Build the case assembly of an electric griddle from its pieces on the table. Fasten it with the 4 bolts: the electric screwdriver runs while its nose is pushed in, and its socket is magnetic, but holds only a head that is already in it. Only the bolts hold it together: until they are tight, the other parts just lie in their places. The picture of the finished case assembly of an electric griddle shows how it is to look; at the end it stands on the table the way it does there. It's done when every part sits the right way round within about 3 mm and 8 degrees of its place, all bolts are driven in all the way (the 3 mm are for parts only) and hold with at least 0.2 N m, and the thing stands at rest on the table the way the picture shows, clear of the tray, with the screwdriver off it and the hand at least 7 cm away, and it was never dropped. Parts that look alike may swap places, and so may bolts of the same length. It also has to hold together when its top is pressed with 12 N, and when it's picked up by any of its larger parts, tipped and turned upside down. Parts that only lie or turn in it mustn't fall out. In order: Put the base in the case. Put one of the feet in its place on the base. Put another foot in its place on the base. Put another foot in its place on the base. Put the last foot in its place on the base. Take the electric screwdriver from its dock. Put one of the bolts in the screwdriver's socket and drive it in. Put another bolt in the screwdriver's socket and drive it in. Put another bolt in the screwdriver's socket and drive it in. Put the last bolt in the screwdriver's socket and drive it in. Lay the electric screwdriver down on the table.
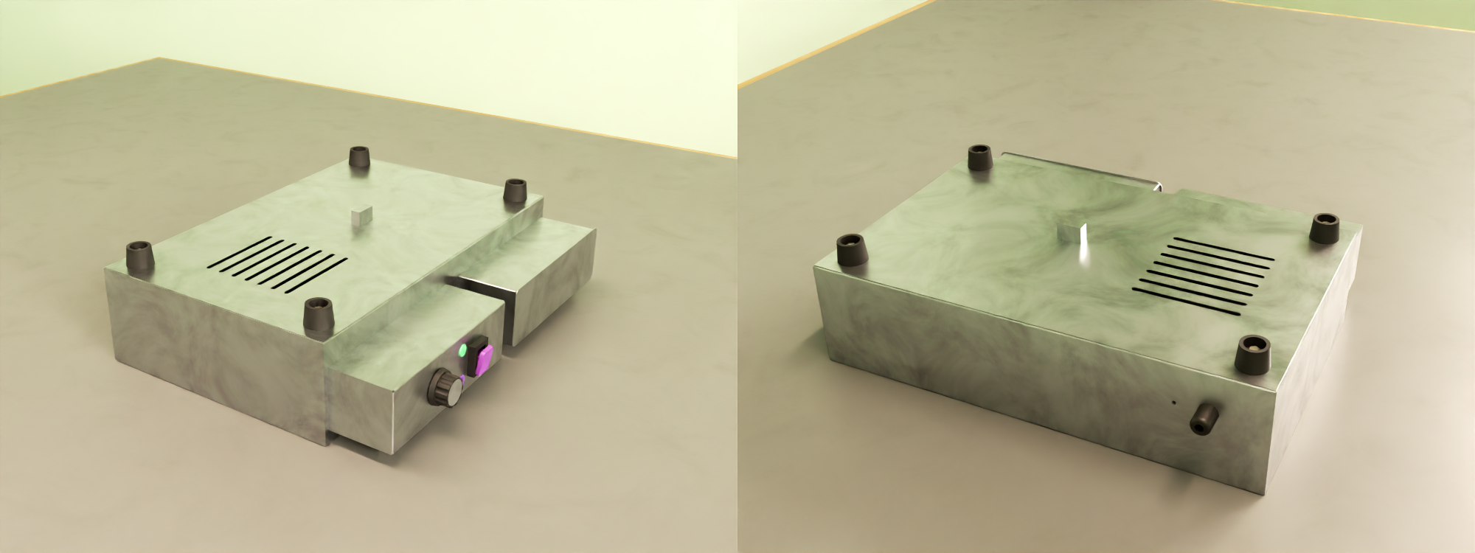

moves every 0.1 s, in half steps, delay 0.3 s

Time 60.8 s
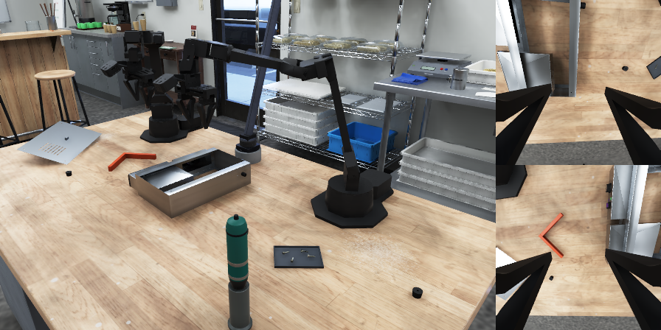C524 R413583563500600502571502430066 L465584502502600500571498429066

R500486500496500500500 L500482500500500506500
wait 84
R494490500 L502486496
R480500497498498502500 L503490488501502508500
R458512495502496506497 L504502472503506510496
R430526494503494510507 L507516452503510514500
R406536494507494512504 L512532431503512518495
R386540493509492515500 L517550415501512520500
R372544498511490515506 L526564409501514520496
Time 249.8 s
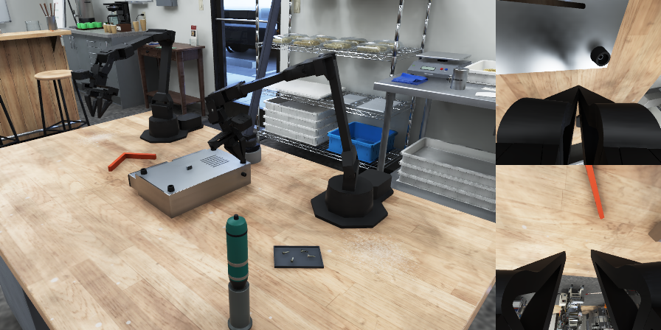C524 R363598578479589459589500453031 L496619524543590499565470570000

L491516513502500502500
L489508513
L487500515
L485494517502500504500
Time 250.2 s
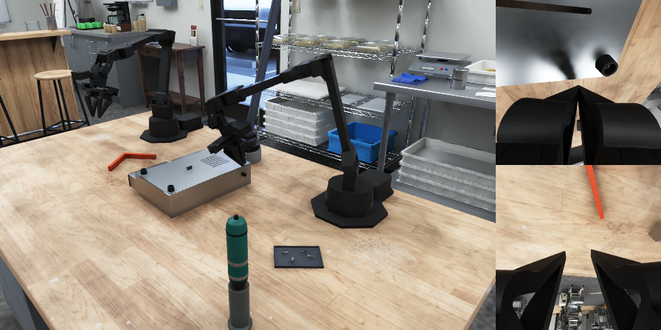C524 R363598578479589459589500453031 L496624524543590499565470570000

L485490519504500506500
L487490519503500508500
L485490519505500508500
L483490523505500510500
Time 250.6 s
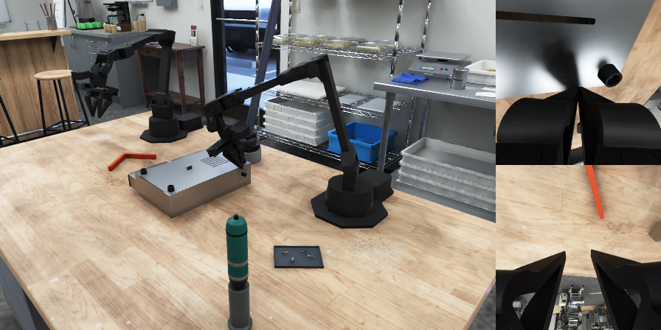C524 R363598578479589459589500453031 L495626525544590499565470570000

hold
L483490523507500510500
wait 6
L483488521
L485488517505500508500
L489488513
L494488506503500508500
L498486500504500506500
L503486492
L505480488
L503468488
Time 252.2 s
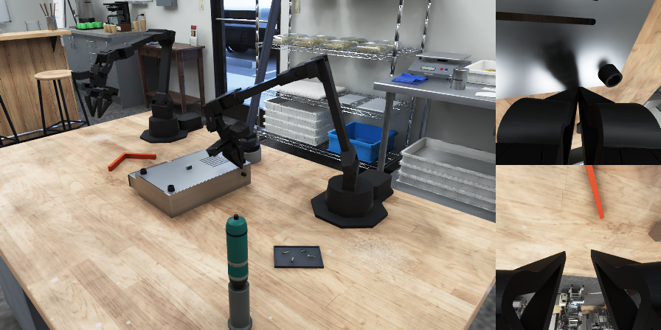C524 R363598578479589459589500453031 L495626526544590499564470570000

L498456494503504508500
L498446498507510508500
L498440506513522509500
L497438512521536509500
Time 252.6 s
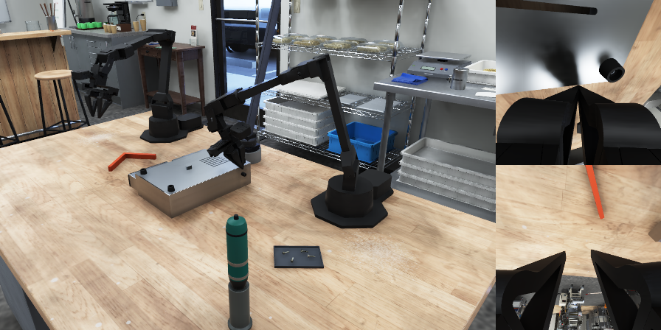C524 R363598578479589459589500453031 L496625524543590500564469570000

L495440518529550510500
L494444524535562510500
L490448525537570512500
L488452525539572513500
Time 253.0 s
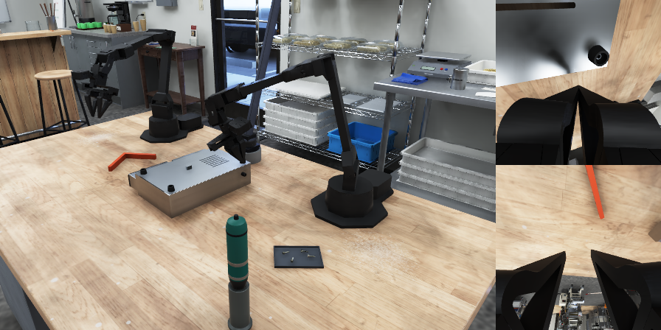C524 R363598578479589459589500453031 L496620524543590500573465559000

L488454525539572515500
L488456525539572515500
L486460525541572515500
L486472525539574513500
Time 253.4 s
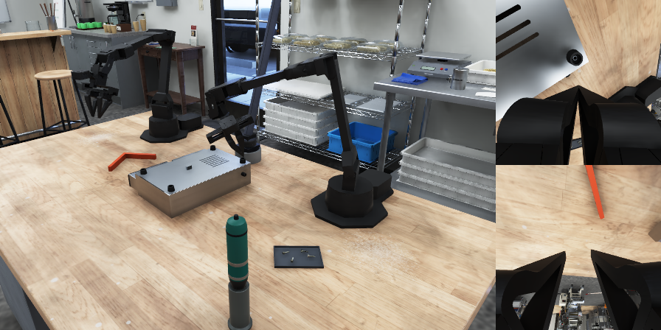C524 R363598578479589459589500453031 L496616527542591502589459519000

L484480525539574513500
L484486525539574513500
L484492527539574513500
L484494529537572514500
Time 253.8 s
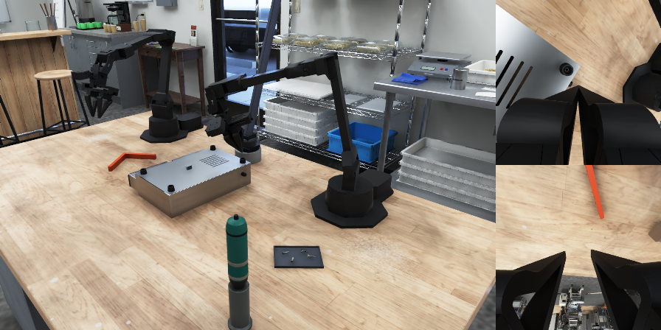C524 R363598578479589459588500453031 L495614530540592505589463473000

L486492529537572514500
L486492531537574516500
L488492529537574516500
L486492529537574516500
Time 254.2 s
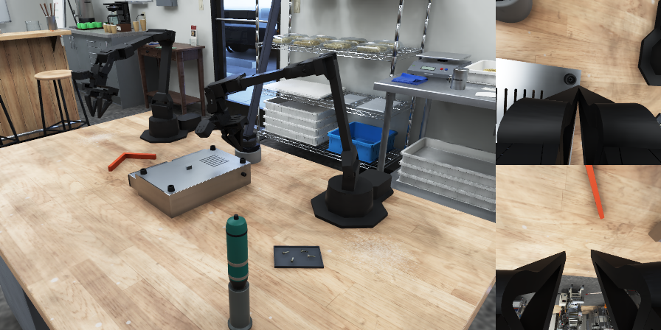C524 R363598578479589459588500453031 L493614533538592508570477433000

L486494529537574516500
L486494529537574516500
L488494527535574518500
L488492527535574518500
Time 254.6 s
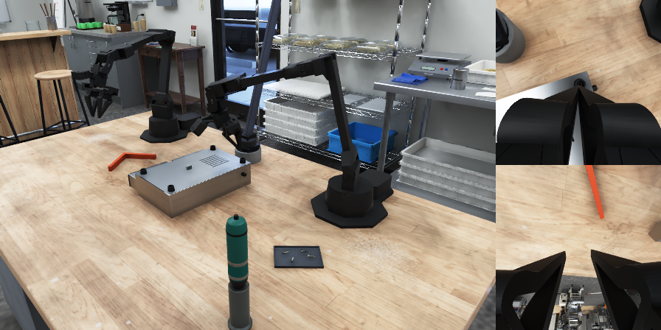C524 R363598578479589459588500453031 L492615536536593511537497407000

L488492527535574520500
L488492529535574520500
L488492529535574520500
L488492527535574520500
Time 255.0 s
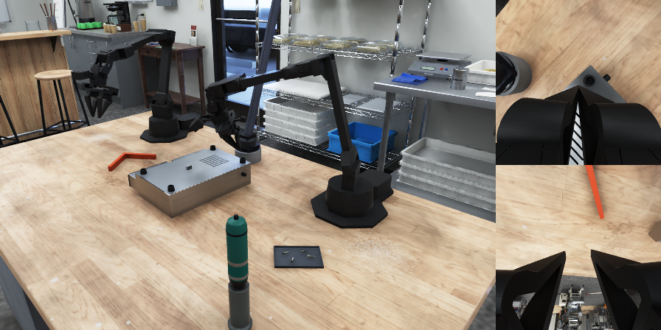C524 R363598578479589459588500453031 L491616540534593514495517402000

L488490527535574522500
L486490529535574522500
L488490529535574522500
L488492531535574524500
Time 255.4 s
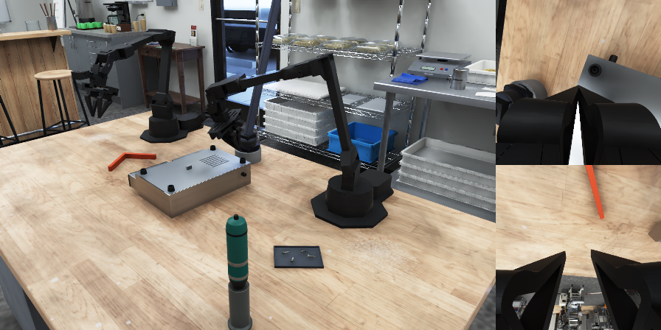C524 R363598578479589459588500453031 L491617543533593517453532417000

L488492529533574524500
L488492531533574524500
L490492529533574524500
L490490529532574526500
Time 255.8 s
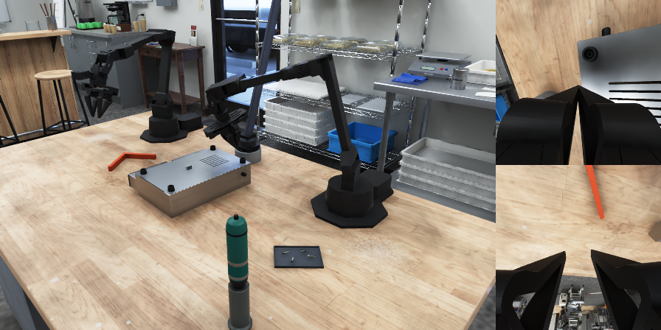C524 R363598578479589459588500453031 L490617546531593521421537451000

L490488529532572528500
L490488531532572528500
L490488531532574528500
L490490531530574528500
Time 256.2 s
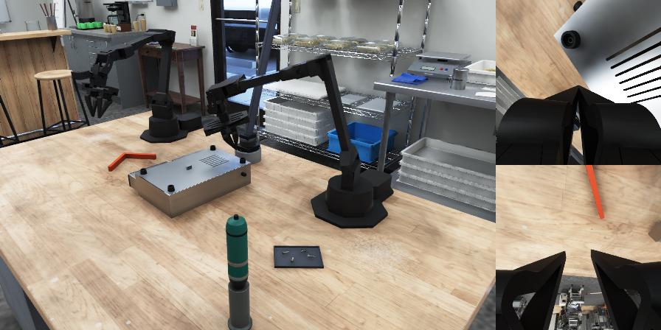C524 R363598578479589459588500453031 L489618549529593524405531495000

L488492529530570528500
L488490529528566526500
L490488525525556524500
L491486521519542519500
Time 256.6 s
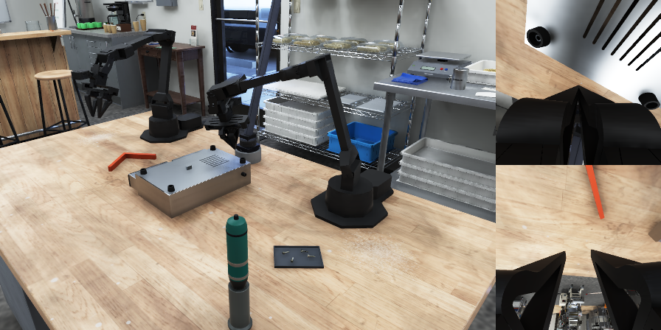C524 R363598578479589459588500453031 L488619553528592527409516538000

L491486517513528515500
hold
L491486511
hold
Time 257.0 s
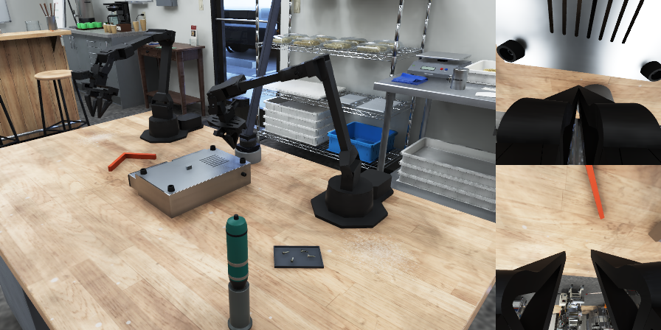C524 R363598578479589459588500453031 L488619555527592529424501565000

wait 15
L495486510
L498492506
L500500504504500502500
L500510502
L500520498
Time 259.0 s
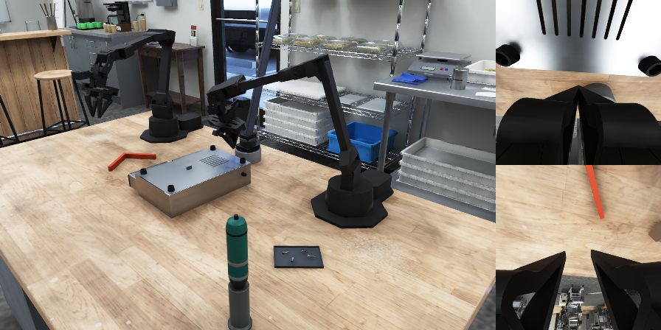C524 R363598578479589459588500453031 L487619555526592530426499568000

L494524496
L488520493
L482508493
L480496493502498504500
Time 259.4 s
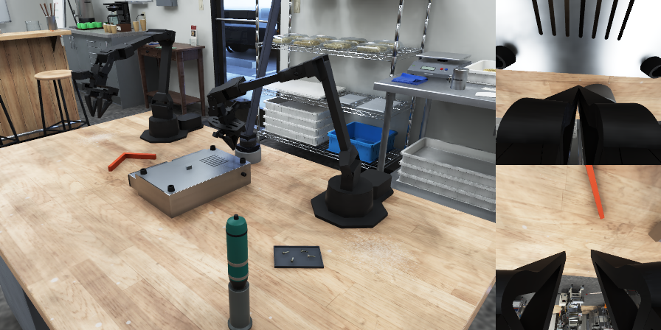C524 R363598578479589459588500453031 L487621556526592530427499568000

L478488493
L476484492501500508500
L475484490501500508500
L475486488501498508500
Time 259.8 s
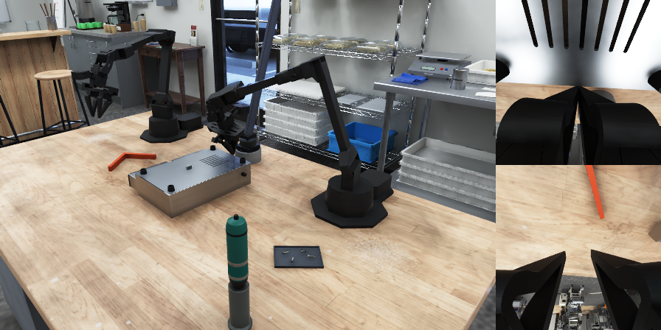C524 R363598578479589459588500453031 L486625554527592530427499568000

L473486486499496508500
L473486486
L473488484499496508500
hold
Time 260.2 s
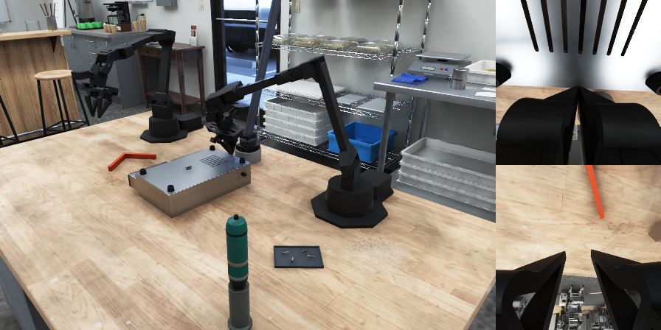C524 R363598578479589459588500453031 L485625554526592530427499568000

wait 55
L479486489501496508500
L482486493
L490484497502498506500
L496480504
L503478508
L509474513504500504500
L509464517
L505450514506500506506
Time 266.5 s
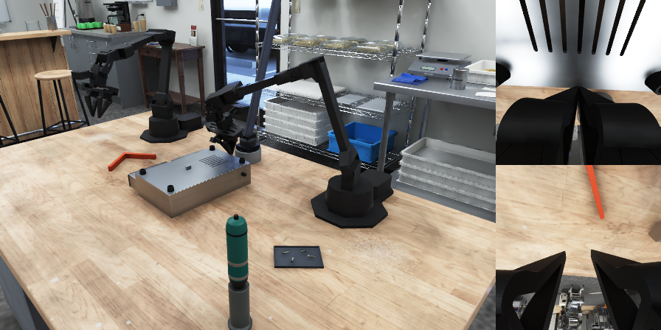C524 R363598578478589459588500453031 L485625554526592529427499568000

L496442502503498508500
L483434485499494510508
L468434460491490511500
L454438433485486511510
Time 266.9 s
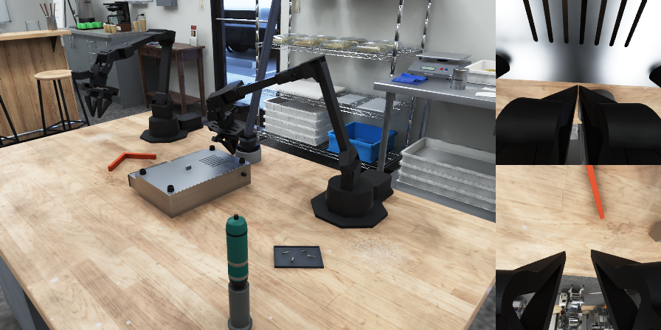C524 R363598578478589459588500453031 L487624555527592529427500568002

L446450408477482511500
L441460394473478510510
L439466382469476512500
L442468376467474512505
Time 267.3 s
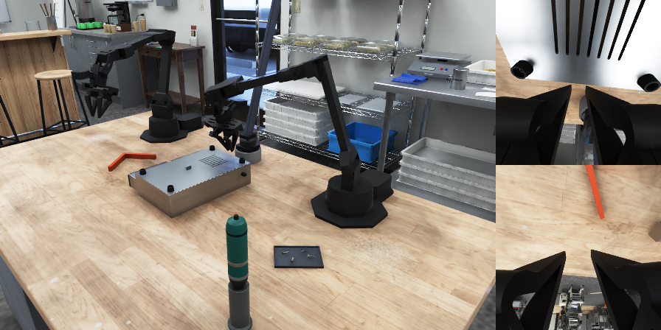C524 R363598578478589459588500453031 L484619549525594524424503565019

L444472370467472512500
L448474366465472512503
L452482365465472510500
L456486365465472510500
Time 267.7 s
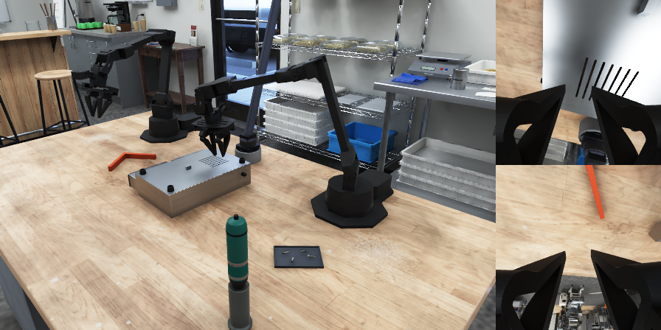C524 R363598578478589459588500453031 L476617530520597510416512553032

L462490365465470508500
L469488364463470510505
L475486362463470508500
L481484360463470508500
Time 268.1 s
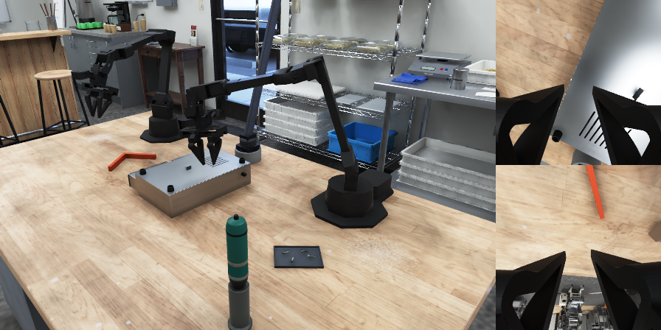C524 R363598578478589459588500453031 L470617510517598494409518537035

L485480357463470508500
L489474353461470508505
L493470353461472508500
L495466353461472508500
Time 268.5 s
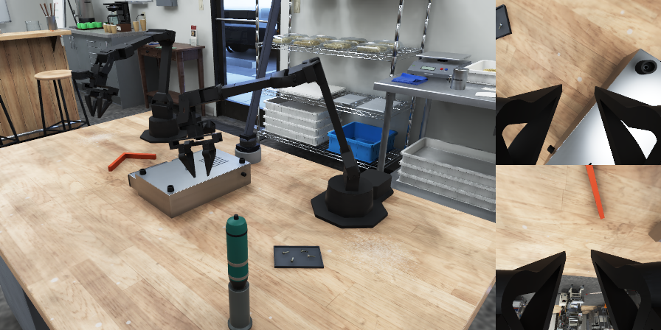C524 R363598578478589459588500453031 L467617489518596477404522518040

L501464358462472506500
L505462360460470505505
L511462362460470505500
L515460365458470505500
